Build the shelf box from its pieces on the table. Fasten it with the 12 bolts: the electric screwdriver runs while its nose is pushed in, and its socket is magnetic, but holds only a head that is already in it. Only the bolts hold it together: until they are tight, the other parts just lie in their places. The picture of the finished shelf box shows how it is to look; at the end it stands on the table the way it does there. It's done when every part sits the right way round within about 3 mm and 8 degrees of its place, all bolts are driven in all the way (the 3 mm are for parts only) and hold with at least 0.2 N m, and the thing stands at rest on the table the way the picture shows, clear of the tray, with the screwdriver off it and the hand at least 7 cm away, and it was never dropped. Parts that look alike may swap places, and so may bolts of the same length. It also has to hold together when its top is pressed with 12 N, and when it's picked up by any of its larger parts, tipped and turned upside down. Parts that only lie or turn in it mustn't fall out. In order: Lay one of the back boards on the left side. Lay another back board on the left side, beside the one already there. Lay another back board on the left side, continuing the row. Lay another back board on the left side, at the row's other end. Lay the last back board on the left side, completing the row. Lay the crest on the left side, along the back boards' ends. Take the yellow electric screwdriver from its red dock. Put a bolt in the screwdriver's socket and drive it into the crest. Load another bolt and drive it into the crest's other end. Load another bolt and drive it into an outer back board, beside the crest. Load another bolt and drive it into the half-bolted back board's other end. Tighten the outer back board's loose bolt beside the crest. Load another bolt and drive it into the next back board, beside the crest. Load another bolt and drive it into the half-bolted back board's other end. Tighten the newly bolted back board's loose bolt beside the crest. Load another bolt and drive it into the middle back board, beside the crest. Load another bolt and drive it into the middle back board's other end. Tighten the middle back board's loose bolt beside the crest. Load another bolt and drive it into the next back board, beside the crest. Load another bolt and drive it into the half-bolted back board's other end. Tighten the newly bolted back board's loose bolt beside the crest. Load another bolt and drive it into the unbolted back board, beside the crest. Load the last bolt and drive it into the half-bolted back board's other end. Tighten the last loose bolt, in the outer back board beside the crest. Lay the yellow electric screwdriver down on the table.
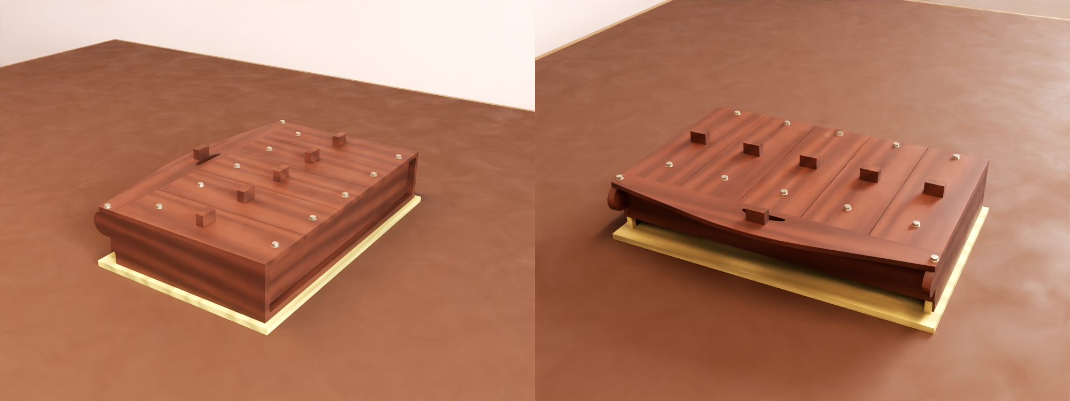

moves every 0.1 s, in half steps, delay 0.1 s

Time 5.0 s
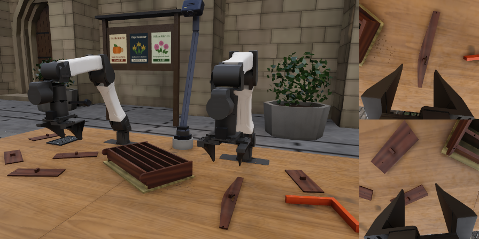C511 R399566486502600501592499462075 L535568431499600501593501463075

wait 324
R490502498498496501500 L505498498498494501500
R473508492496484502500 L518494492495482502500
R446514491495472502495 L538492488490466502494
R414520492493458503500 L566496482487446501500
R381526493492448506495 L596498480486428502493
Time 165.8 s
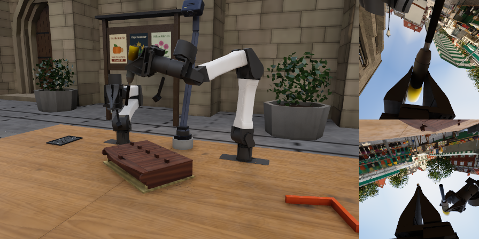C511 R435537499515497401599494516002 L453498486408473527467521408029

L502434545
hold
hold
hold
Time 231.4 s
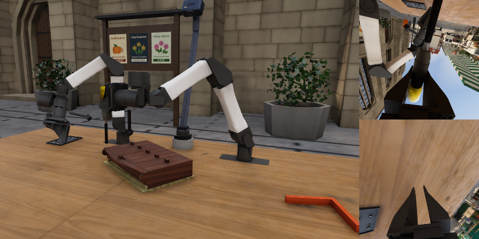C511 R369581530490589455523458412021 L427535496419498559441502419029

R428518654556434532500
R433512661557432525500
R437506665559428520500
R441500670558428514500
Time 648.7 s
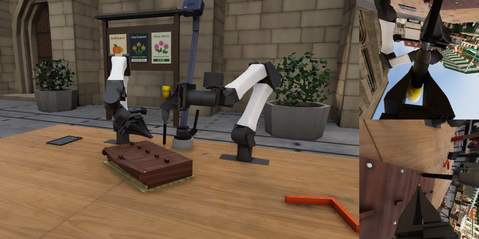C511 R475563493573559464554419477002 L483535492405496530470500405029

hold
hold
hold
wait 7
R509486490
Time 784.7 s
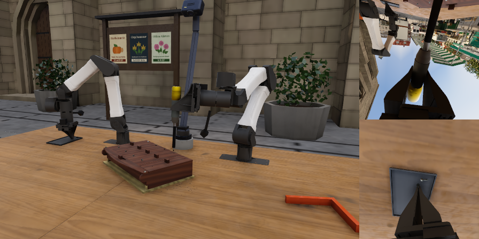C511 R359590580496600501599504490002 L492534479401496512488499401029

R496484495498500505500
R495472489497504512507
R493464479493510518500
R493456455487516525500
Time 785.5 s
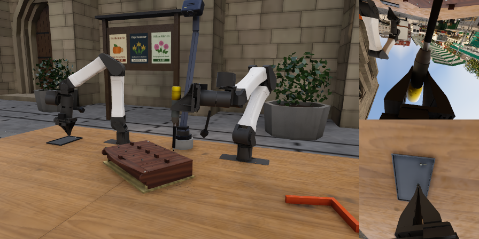C511 R358583571483598495597516483002 L492534479401496512488499401029

R544478332449530514500
R557478331446530506500
R567476335444526503500
R579476341445524494500
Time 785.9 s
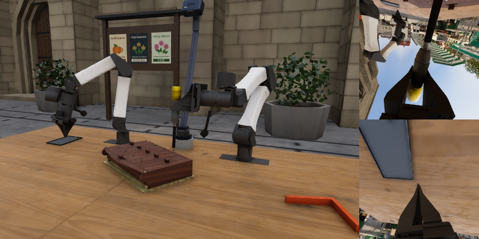C511 R363579549475594478595518473002 L492534479401496512488499401029

R587476350445522489500
R599476358444520481500
R608476367446518476500
R620474375447516469500
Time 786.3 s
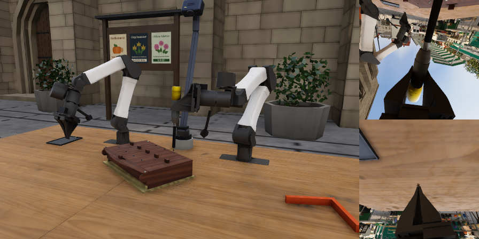C511 R376576528477588458594508466002 L492534479401496512488499401029

R628470383449512463500
R637466394451510458500
R644464406454508455500
R653462420458504449500
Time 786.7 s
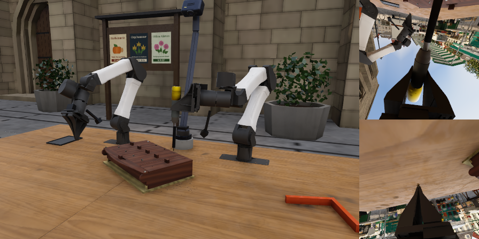C511 R393572513488579440593488465002 L492534479401496512488499401029

R658462431462500444500
R659460443467498440500
R657458455471494439500
R652450457478490440500
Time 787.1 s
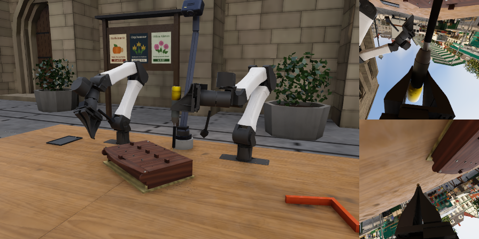C511 R415567504506569428589463472002 L492534479401496512488499401029

R640436450481486443500
R630432438491482445500
R622438429498480446500
R620442419508480448500
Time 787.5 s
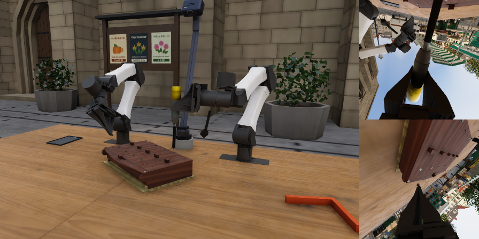C511 R435562499529562427579442482002 L492534479401496512488499401029

R624448415511478449500
R632460418516478452500
R638470426521476454500
R644480435525476456500
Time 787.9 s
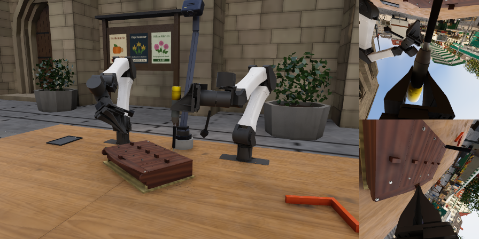C511 R452559489549560437568428485002 L492534479401496512488499401029

R648486444528476459500
R646494454528478464500
R638502466528478468500
R615504478524482474500
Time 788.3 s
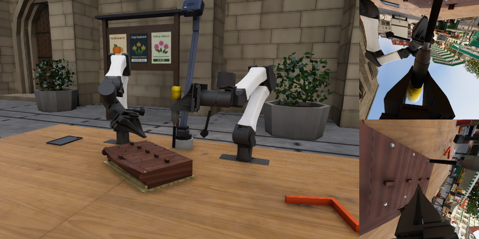C511 R472560482566559453558421481002 L492534479401496512488499401029

R587504484516486482500
R556498488510492487500
hold
hold
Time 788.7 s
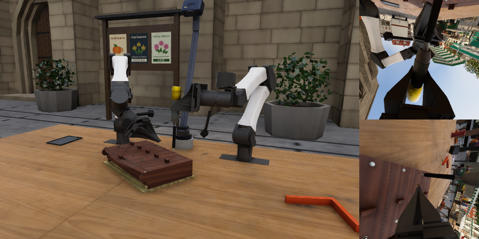C511 R484563481572559464554419477002 L492534479401496512488499401029

R513486485498498495500
hold
hold
hold
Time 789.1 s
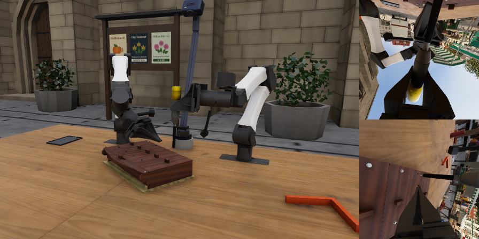C511 R484563481573559464554419476002 L492534479401496512488499401029

hold
hold
hold
hold
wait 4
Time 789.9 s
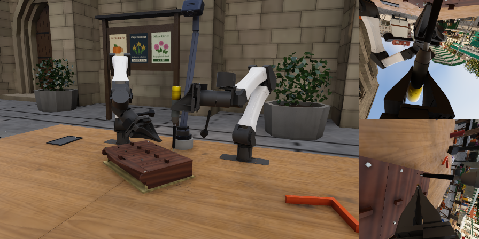C511 R484563481573559464554419477002 L492534479401496512488499401029

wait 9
R509490492
R505492496498498496500 L497470497489502509500
R499494498497500499500 L496480495492504506500
R497496499 L493484494493504505500
L492486492495504504500
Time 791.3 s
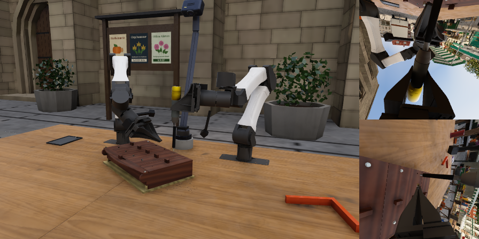C511 R484563481573559464554419477002 L492535479401496512488499401029

R500496500 L494484492493502505500
L494478492
L497474493491500508500
hold
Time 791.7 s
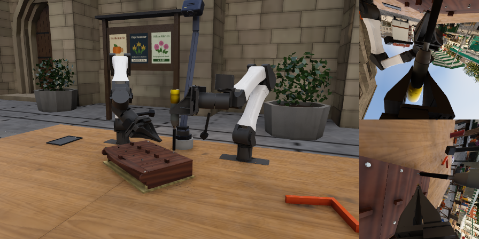C511 R484563480573559464554419476002 L492537478401498513487502401029

hold
hold
hold
hold
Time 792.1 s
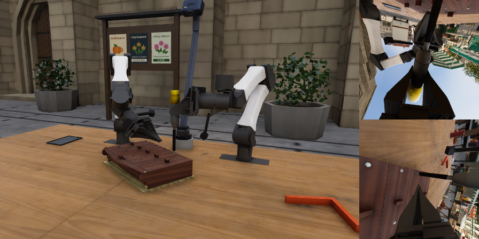C511 R484563480573559464554419476002 L492538478401498513487502401029

hold
hold
hold
hold
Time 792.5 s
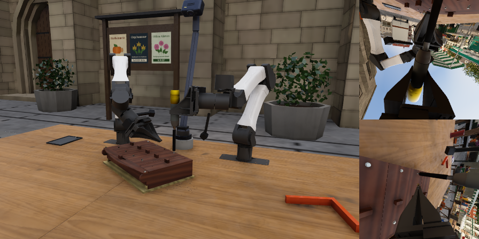C511 R484563481573559464554419476002 L492538478401498513487502401029

hold
hold
hold
hold
hold
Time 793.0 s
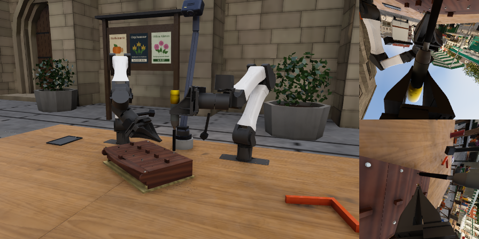C511 R484563481573559464554419476002 L492538478401498513487502401029

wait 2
L498472495491500508500
L497474493
L494478492492500508500
L494480492
L494480492492498506500
L497482493493498505500
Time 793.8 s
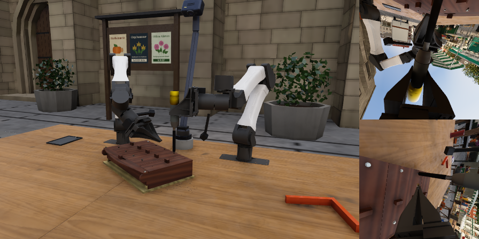C511 R484563481573559464554419476002 L491539478401499513487504401029

L498484495495500504500
L498496495498500501500
L498502495502498499500
L499500487498494501500
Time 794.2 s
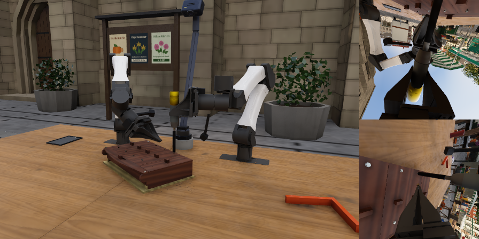C511 R484563481573559464554419476002 L491539478401499513487504401029

L497496479496492502500
L497496479495490502500
L497496477
hold
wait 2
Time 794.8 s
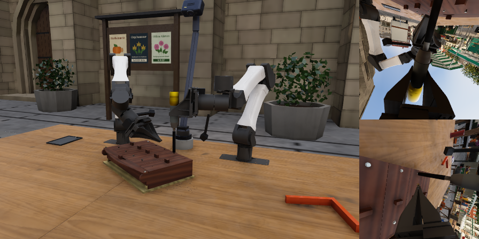C511 R484563481573559464554419476002 L491539477401500512488504401029

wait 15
L498496481
L499502487497494499500
L502514495503498497500
L504544500515498485500
L510576507528498475500
L515602513538498466500
L520620520546498460500
L521622523548498459500
hold
L521616523
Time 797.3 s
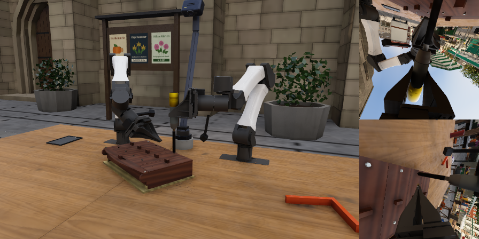C511 R484563481573559464554419476002 L491541477401501512488506401029

hold
hold
L522612525
hold
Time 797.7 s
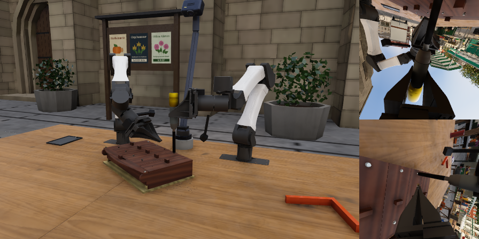C511 R484563481573559464554419476002 L491541477401502512488507401029

L522614525
hold
hold
hold
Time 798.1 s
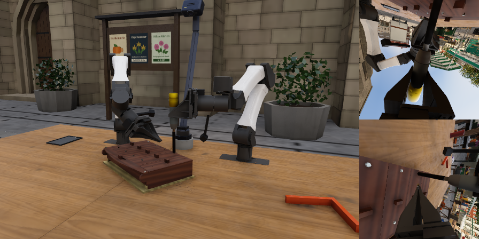C511 R484563481573559464554419476002 L491542477401502512489507401029

L524614524
hold
hold
L523614527543500464500
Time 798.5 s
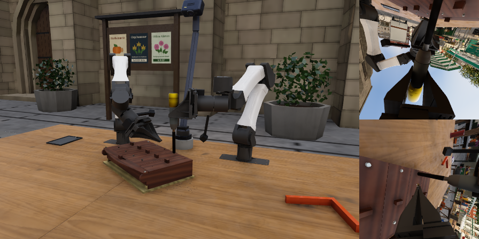C511 R484563481573559464554419476002 L491542477401502511489508401029

hold
hold
hold
L525614526542500462500
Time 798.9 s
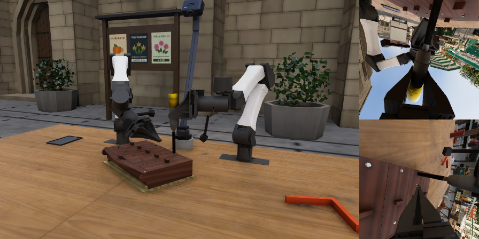C511 R484563481573559464554419476002 L491542477401502512489508401029

hold
hold
hold
hold
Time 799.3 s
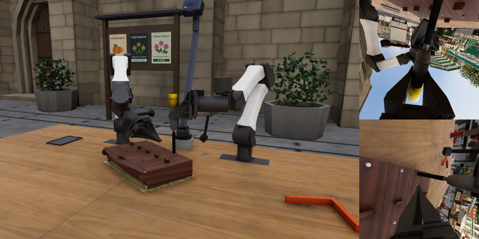C511 R484563481573559464554419476002 L491542477401502511489508401029

L523614527
hold
hold
hold
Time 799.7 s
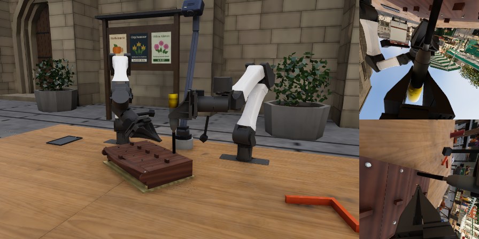C511 R484563481573559464554419476002 L491542477401503512489508401029

L524612524
hold
hold
L525612526543500464500
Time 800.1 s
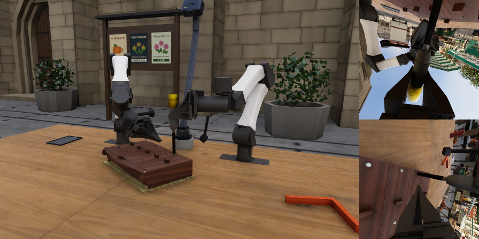C511 R484563481573559464554419476002 L491542477401503512489508401029

hold
hold
hold
hold
